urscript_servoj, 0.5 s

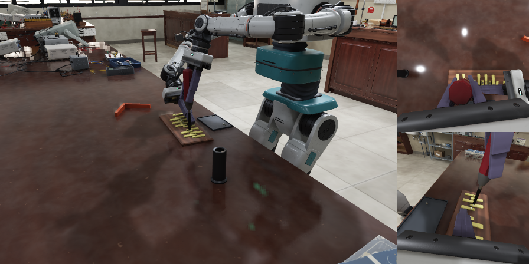R joints 64 32 -91 72 -47 46 -84, 500 2 34, -5 82 -58, 100 6 0, 0. L joints 90 20 -92 91 -108 84 -103, 545 57 153, 31 3 -95, 9 -100 0, 33. Torso joints 348. Base. Camera 973 1037 489, -40 -82 -40, -90 44 0
servoj([1.1237, 0.5551, -1.5922, 1.2614, -0.8183, 0.7991, -1.4736]) # right
rq_move(255) # right
servoj([1.5658, 0.3445, -1.6068, 1.5841, -1.8835, 1.4604, -1.7892]) # left
rq_move(189) # left
set_torso([0.348])
set_base([0.000, 0.000, 0.0000])

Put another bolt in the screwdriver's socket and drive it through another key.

servoj([1.1235, 0.5543, -1.5923, 1.2601, -0.8184, 0.7994, -1.4738]) # right
servoj([1.5597, 0.3460, -1.6109, 1.5856, -1.8893, 1.4541, -1.7873]) # left
rq_move(255) # left
set_base([0.000, 0.000, 0.0001])
